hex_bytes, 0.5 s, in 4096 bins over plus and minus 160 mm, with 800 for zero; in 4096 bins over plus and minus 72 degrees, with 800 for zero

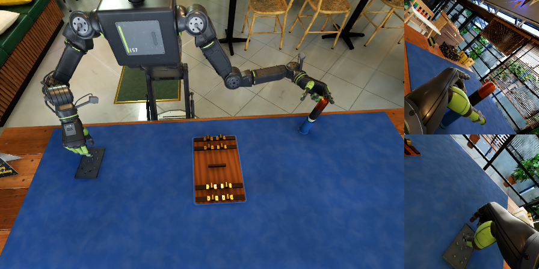R -459 691 379, 0 100 0, 21 0 -98, 23, tips 16 20 124, 15 74 126, 7 43 74, -10 40 66, -21 39 59. L 474 656 581, -26 1 -96, -96 9 26, 71, tips 15 12 123, 15 -104 124, 6 -43 74, -10 -40 66, -22 -39 60. Base. Camera 824, -2 85 53, 100 2 0

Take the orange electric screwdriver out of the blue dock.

800800800800800800C2C8008008008008008008008008008008008008008008007C57F581B8268207F643B80080080080080080080080082680080780C800800800800800800
